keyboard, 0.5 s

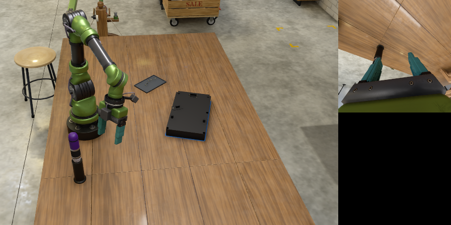R -185 918 1052, -15 97 -21, 79 -1 -61, 72. Camera 1902, 2 61 79, 100 -3 0

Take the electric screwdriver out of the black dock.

> a49 r13 s1 k1 e30 j1
